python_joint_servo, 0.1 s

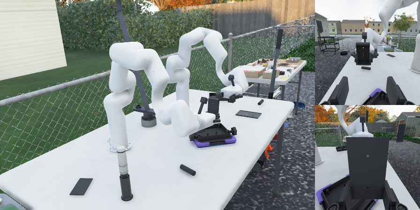R joints 8 19 -12 128 86 88 -147, 504 -117 194, 3 99 -13, 100 -3 0, 50. L joints 33 20 -36 130 96 100 -146, 489 81 230, 0 -100 0, -100 0 0, 66. Camera 1039 -1213 677, -59 74 -32, 80 60 -7
right.servo_j([0.137, 0.327, -0.210, 2.233, 1.509, 1.540, -2.557])
right.gripper.move(0.050)
left.servo_j([0.582, 0.343, -0.620, 2.270, 1.675, 1.740, -2.543])
left.gripper.move(0.066)

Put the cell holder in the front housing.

right.servo_j([0.186, 0.349, -0.135, 2.243, 1.631, 1.525, -2.584])
right.gripper.move(0.041)
left.servo_j([0.590, 0.334, -0.615, 2.272, 1.683, 1.728, -2.537])
